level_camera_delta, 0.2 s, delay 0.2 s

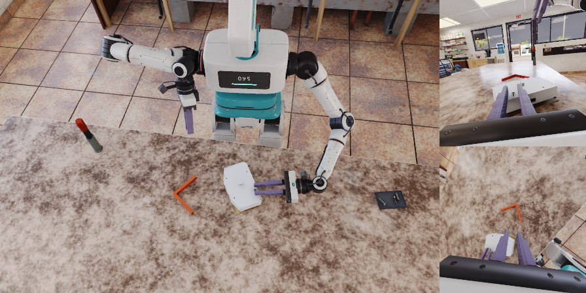R -198 1087 781, -4 94 -34, -29 32 90, 21. L 61 1340 632, -100 8 0, 0 -5 100, 26. Base. Camera 2176, -6 84 54, 100 7 0

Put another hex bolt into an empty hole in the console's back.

R500500500500500500500 L502497500500500500492 B500500500
